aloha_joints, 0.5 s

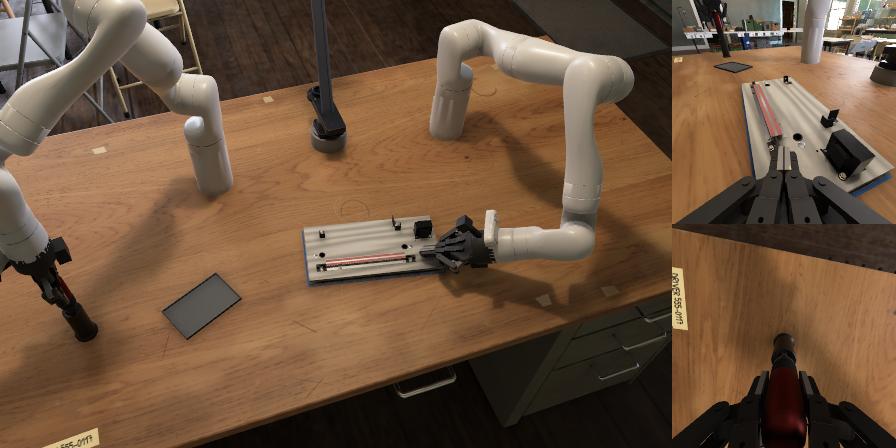R joints -26 34 31 91 -20 60 -18, 407 -677 164, 0 0 -100, -98 -18 0, 33. L joints -9 70 -15 79 -40 77 146, 470 94 46, -47 -78 -41, -86 52 1, 0. Camera 1155 -357 1109, -60 20 -77, 31 95 0
[-0.155, 1.223, -0.261, 1.383, -0.703, 1.349, 2.547, 0.00, -0.447, 0.600, 0.541, 1.589, -0.343, 1.049, -0.309, 0.38]

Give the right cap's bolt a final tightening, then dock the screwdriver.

[-0.155, 1.222, -0.261, 1.383, -0.703, 1.349, 2.547, 0.00, -0.414, 0.497, 0.576, 1.460, -0.278, 1.261, -0.383, 0.27]
